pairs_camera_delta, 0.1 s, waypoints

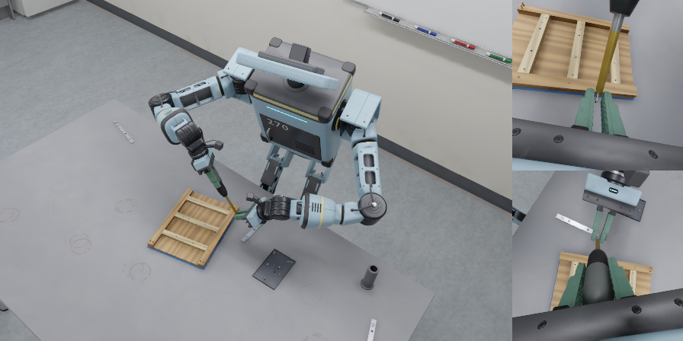R -139 41 1702, 45 80 40, -4 47 -88, 31. L -63 167 1761, -70 18 69, 48 -59 65, 12. Base. Camera 2212, 7 -71 -70

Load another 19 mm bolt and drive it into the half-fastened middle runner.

R: position x=-8 y=-12 z=-5 rotation rx=+0.0 ry=+0.2 rz=+0.1 grip=-31 | L: position x=+6 y=+8 z=+1 rotation rx=+0.0 ry=+0.4 rz=-0.3 | base forward=+0 left=+1 turn_left=+0.0
